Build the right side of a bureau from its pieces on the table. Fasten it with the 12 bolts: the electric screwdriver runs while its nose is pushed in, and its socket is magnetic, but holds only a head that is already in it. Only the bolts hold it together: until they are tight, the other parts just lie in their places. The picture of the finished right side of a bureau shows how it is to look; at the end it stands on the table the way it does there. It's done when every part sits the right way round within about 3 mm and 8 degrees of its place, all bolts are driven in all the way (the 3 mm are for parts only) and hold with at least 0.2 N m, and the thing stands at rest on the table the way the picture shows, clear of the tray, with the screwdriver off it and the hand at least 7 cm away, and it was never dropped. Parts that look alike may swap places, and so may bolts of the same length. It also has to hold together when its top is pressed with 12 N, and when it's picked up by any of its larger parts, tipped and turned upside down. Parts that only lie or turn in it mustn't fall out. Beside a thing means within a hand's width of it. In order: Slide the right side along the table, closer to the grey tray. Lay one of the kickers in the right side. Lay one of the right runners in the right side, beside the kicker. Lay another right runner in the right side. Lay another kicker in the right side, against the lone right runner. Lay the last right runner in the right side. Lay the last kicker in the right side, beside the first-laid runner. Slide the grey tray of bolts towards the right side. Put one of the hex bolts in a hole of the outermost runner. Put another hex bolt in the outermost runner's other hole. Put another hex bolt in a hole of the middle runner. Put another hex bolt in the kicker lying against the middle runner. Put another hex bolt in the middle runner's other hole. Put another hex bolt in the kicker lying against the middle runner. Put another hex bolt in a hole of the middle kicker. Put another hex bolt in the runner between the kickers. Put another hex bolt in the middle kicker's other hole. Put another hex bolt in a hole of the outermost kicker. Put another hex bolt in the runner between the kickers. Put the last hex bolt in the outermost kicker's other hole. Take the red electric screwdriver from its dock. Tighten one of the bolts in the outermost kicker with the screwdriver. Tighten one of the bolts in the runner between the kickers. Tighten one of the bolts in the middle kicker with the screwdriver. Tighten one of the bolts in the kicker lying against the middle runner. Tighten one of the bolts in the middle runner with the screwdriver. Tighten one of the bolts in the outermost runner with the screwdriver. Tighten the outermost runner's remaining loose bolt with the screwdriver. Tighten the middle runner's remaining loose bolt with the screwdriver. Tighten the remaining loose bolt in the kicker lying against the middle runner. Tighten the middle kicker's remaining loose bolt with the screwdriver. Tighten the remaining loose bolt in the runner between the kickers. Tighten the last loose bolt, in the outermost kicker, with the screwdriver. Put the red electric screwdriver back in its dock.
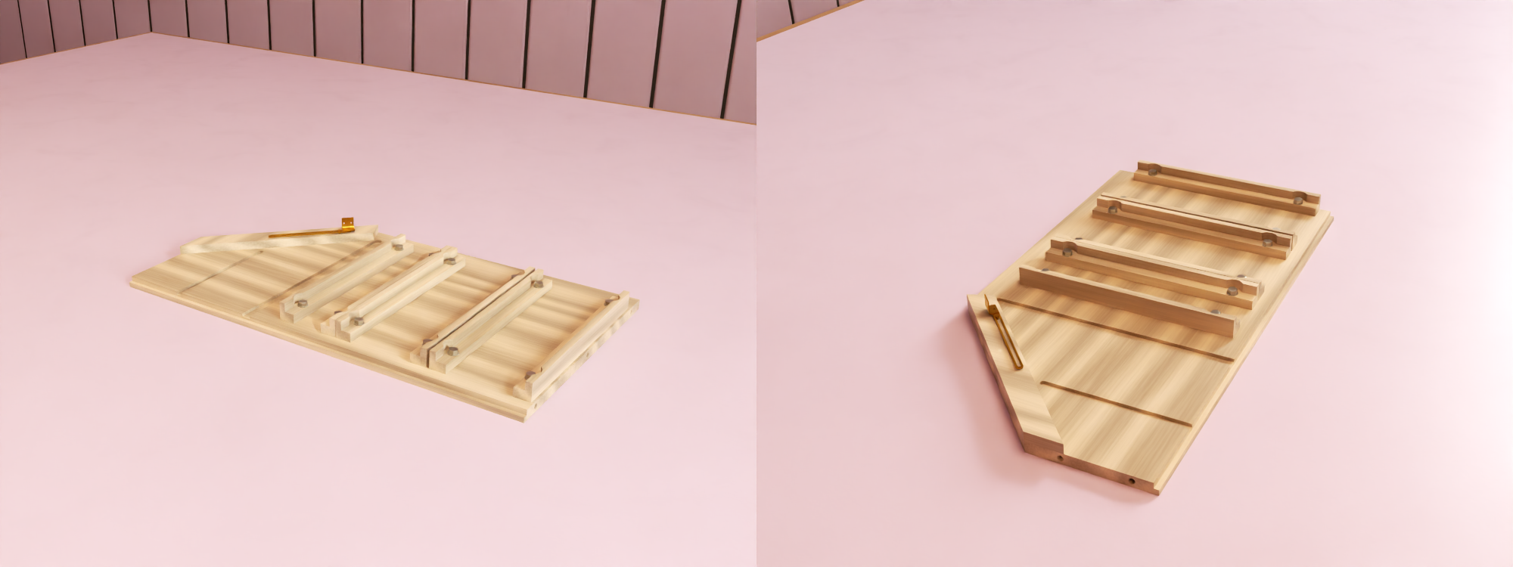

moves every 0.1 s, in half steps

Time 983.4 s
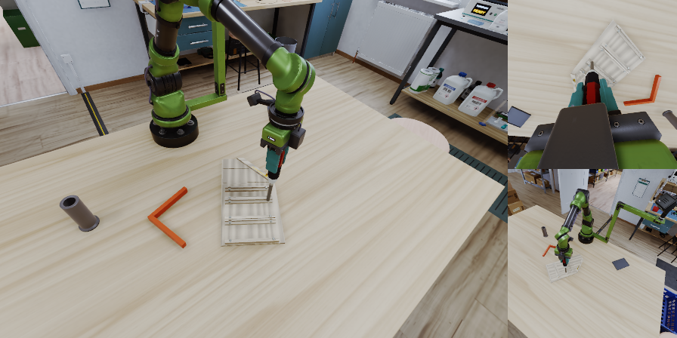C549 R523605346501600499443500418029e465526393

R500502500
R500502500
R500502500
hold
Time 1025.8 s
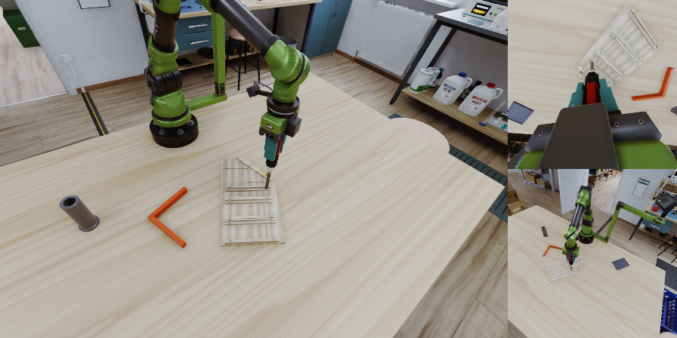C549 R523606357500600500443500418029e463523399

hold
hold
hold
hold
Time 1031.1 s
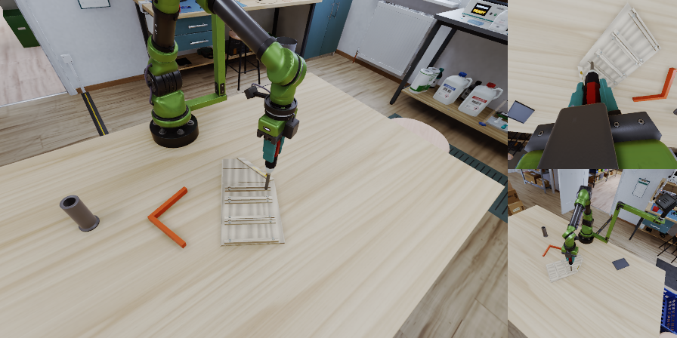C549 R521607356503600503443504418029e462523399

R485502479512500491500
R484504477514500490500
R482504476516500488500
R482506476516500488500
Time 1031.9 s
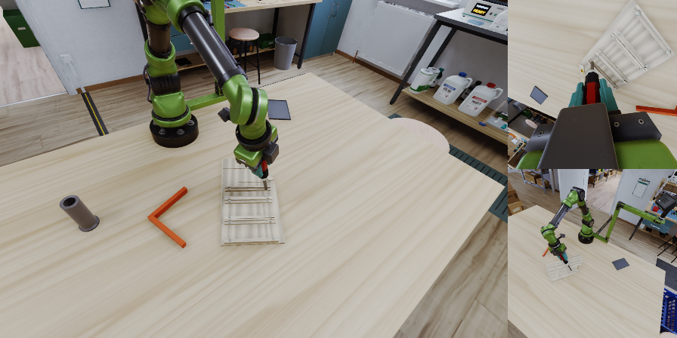C549 R515609346522593529447536423029e458526388

R488508484512500491500
R491504490509500494500
R497492495
R498478499
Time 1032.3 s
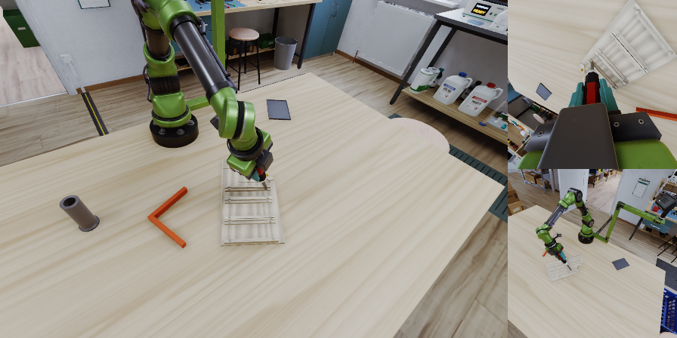C549 R513609344525591533448542425029e457528384

R506466507491500506500
R514462517482500512500
R521460530477500516500
R525462535474500519500
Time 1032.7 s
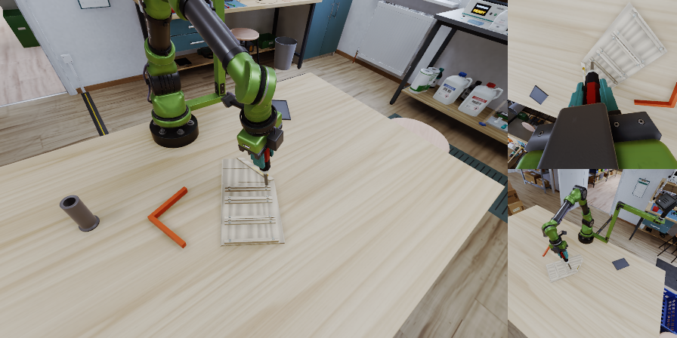C549 R516602347518596523446529421029e458524391

R528468539472500521500
R527474537474500519500
R522480532479500515500
R516486523484500512500
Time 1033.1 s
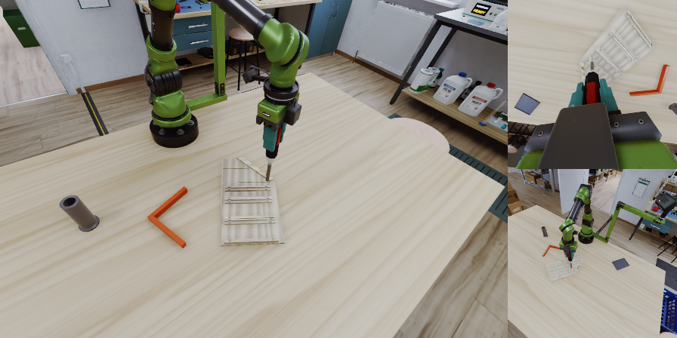C549 R521596356502600503443503418029e460522400

R509492512491500506500
R505496503
hold
hold
hold
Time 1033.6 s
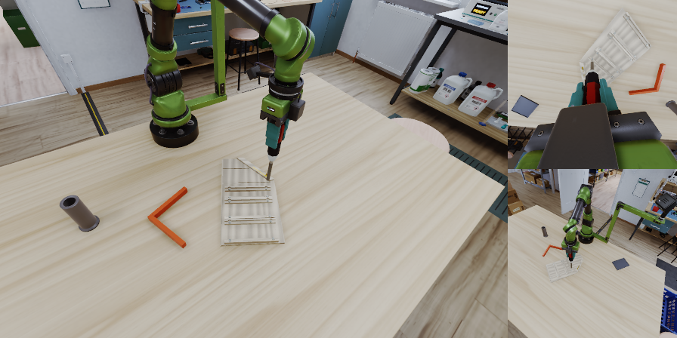C549 R522596357501600500443501418029e460522401

hold
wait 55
R498492500
R493476498
R486452495
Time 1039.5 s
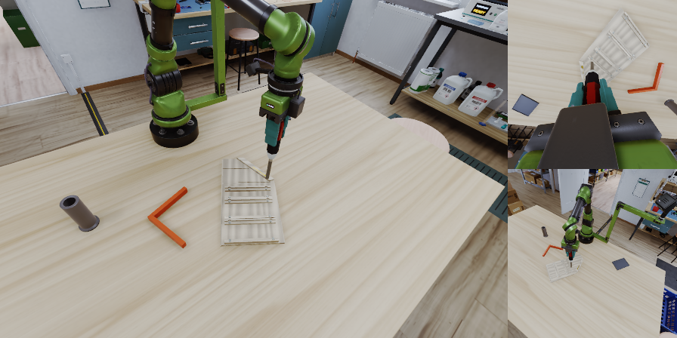C549 R521592356501600500443501418029e460521402

R480428494
R471416489498506500500
R451422477498514500500
R432438465500522500500
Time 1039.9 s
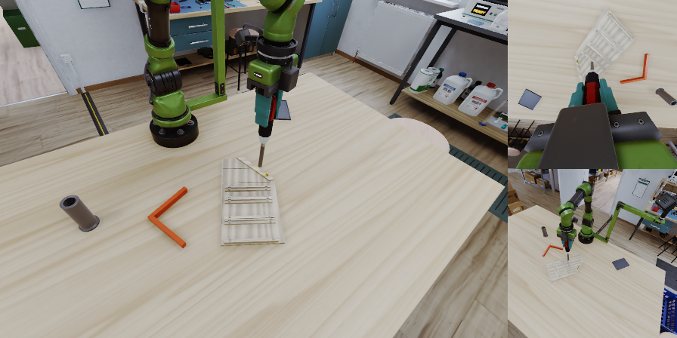C549 R513576353501600499438500422029e455519405

R422456459500528500500
R415472454500530500500
R411480453500530500500
R409486456500532502500
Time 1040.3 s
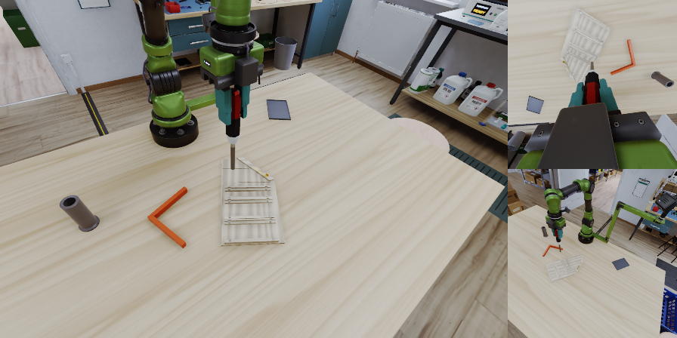C549 R494570343501600499422500438029e450518407

R410490460500530502500
R407492465500530500500
R405494465500530500500
R404496467500528500500
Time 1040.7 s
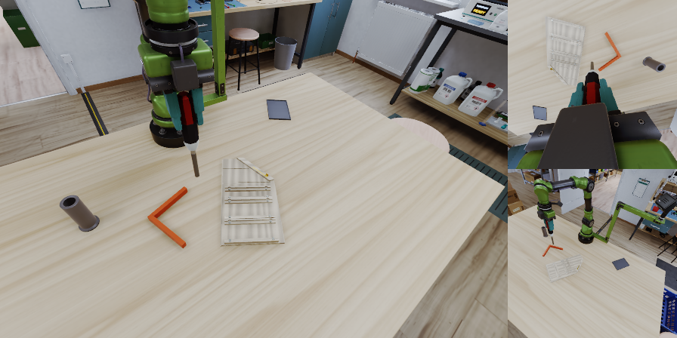C549 R474569335501600500410500457029e446518408

R402498470500528500500
R401498474500528500500
R398500477500528502500
R398504479500530502500
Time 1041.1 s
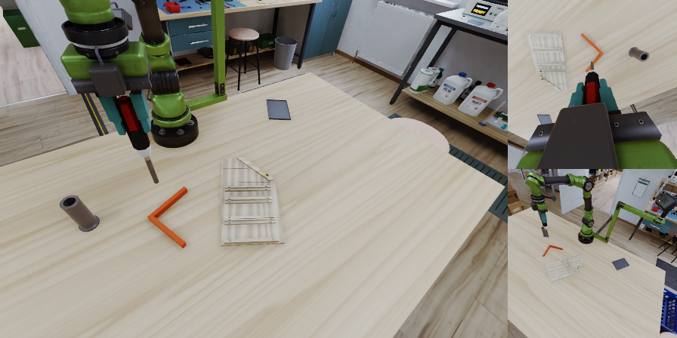C549 R452569329501600500403500477029e443517407

R399506483500530500500
R400506485498528500500
R400508487499530502500
R401512491500530502500
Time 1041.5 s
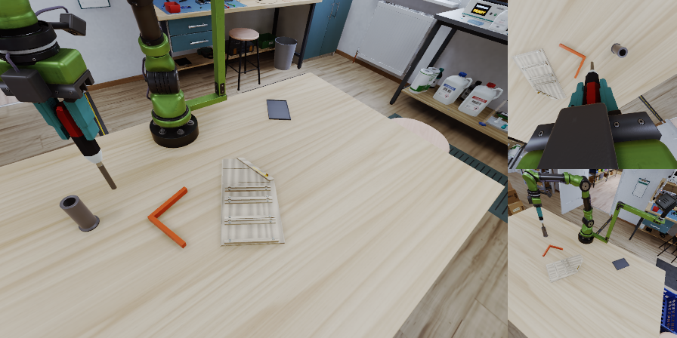C549 R430571326500600499400500500029e441518404

R400516495500530500500
R403520497500530500500
R409526497500530500500
R421526498500528500500
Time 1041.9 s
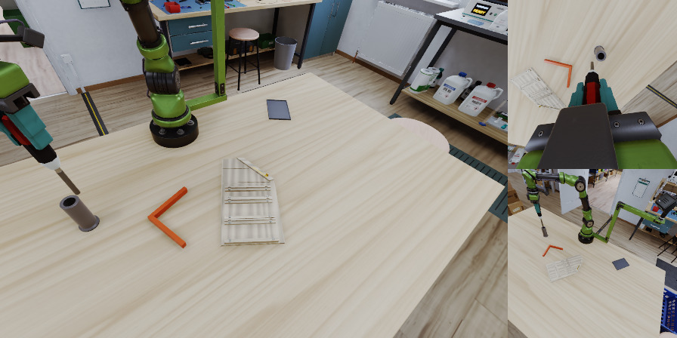C549 R412576325501600499402501520029e438519399

R443520501500520502500
R465510500500512502500
R485504499
hold
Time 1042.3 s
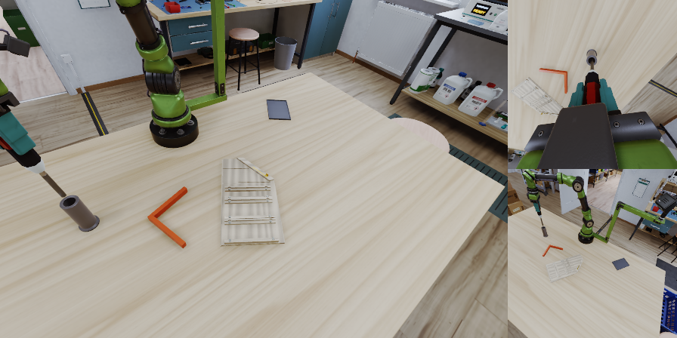C549 R403579325500600500405500530029e436520396

hold
hold
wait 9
R500508500
R500524500
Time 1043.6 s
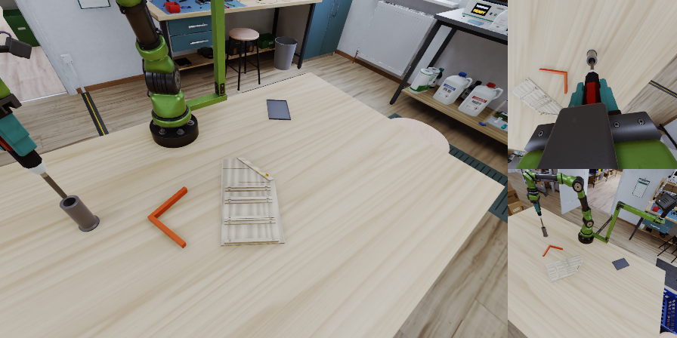C549 R403580325500600500404500530029e436520396

R500540502
R500550500
R500556500
R500560502
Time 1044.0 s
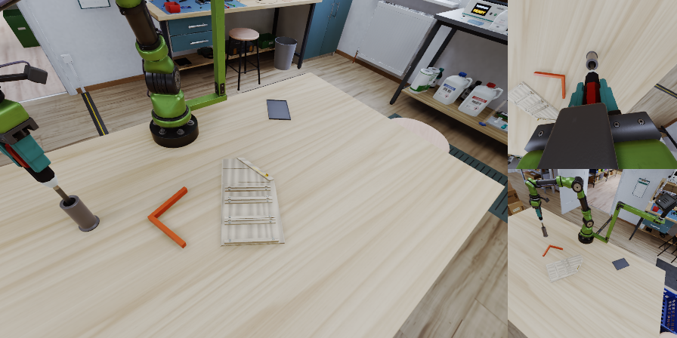C549 R403592325500600500404500530029e437521395

R500562502
R500560500498500500500
R498548500
R498532500
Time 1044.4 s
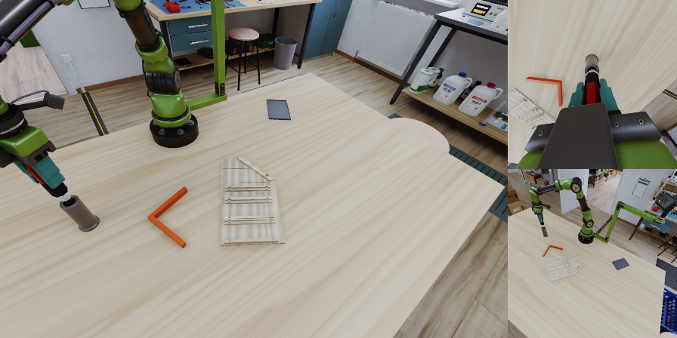C549 R403603325500600499404500530029e436522393

R500520500
R500516502
R500514500
R500514500
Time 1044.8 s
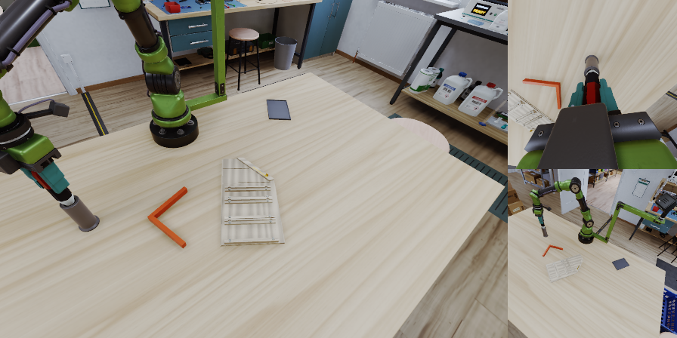C549 R403607326500600499404500530029e436522391

R500510500
hold
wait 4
R499502502502500500520
hold
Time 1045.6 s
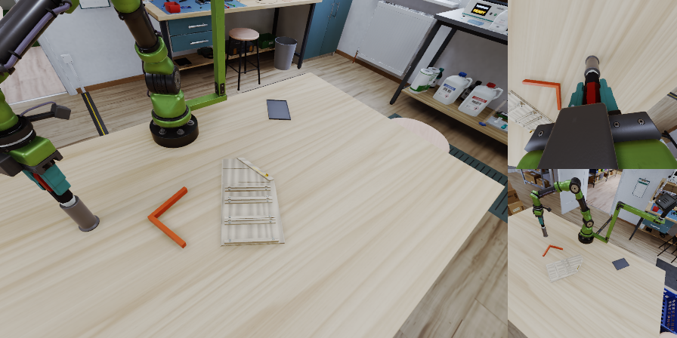C549 R403609325500600498404501530029e436522391

hold
hold
hold
hold
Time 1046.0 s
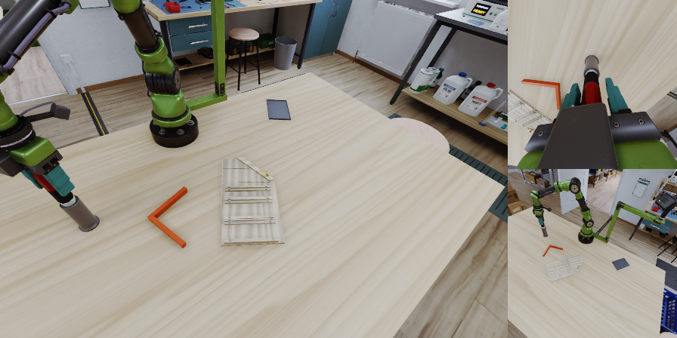C549 R403609326500600499405500530049e436523391

hold
R502488500
R502470500500500500504
R500444498
R500422500500500500506
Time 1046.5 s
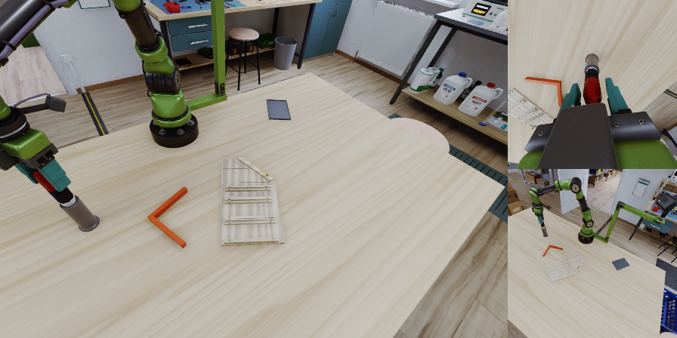C549 R403602326500600499405500530051e436522393

R502412500
R502414500
R500430500
R500452500
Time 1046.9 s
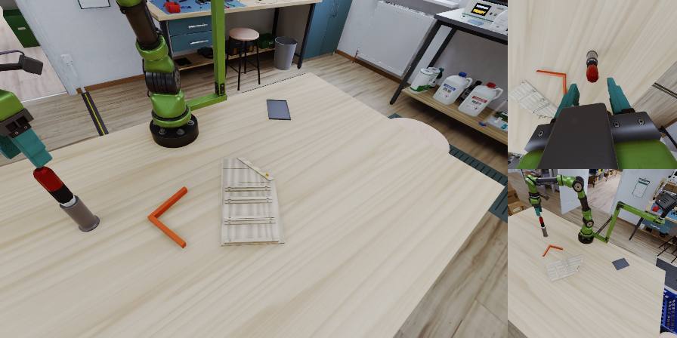C549 R404586326500600499405500530055e437520397

R500474500
R500492500500500500505
hold
hold
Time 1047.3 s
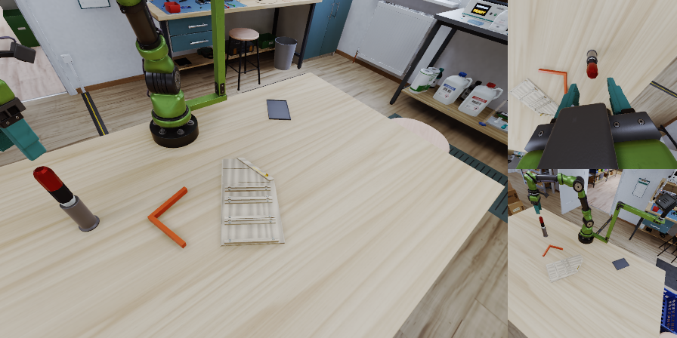C549 R403581326500600499405500530055e437520397

R500500500
R500500500500500500505
R500500500500500500497
hold
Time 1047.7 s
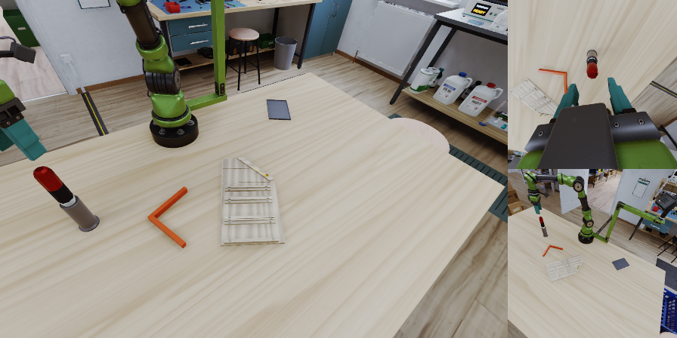C549 R403581326500600499405500530057e437520397

hold
hold
hold
hold
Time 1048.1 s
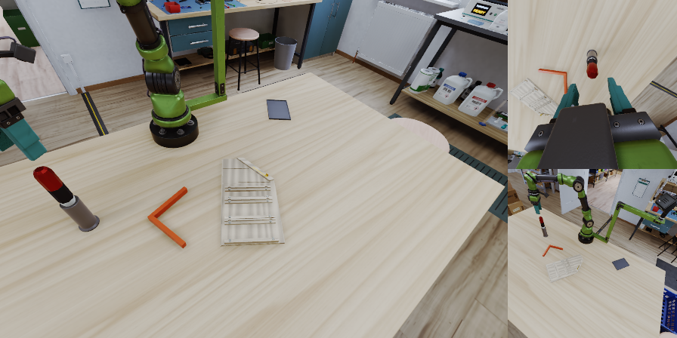C549 R403581326500600499405500530057e437520397

hold
hold
hold
hold
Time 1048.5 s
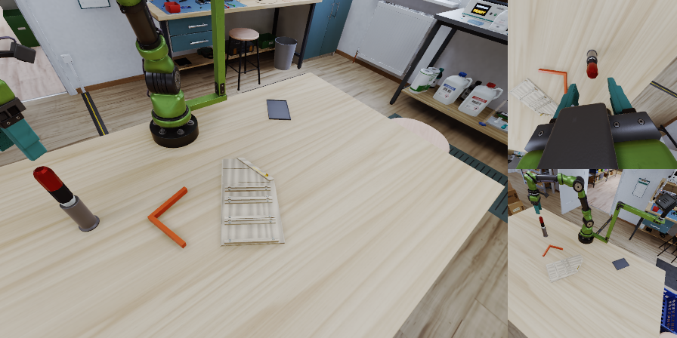C549 R403581326500600499405500530057e437520397

done
